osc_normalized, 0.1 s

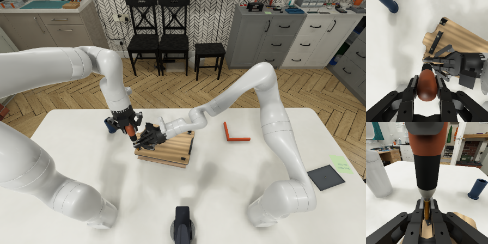R 342 209 899, -26 92 -29, 96 27 0, 10. L 339 220 1024, 0 0 -100, 22 -97 0, 34. Camera -84 -1 1581, 63 -1 -77, -1 -100 0

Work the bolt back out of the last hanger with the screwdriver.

[0.002, 0.000, 0.006, 0.005, -0.002, 0.040, 0.99, 0.000, 0.000, 0.000, 0.000, 0.000, 0.000, 1.00]
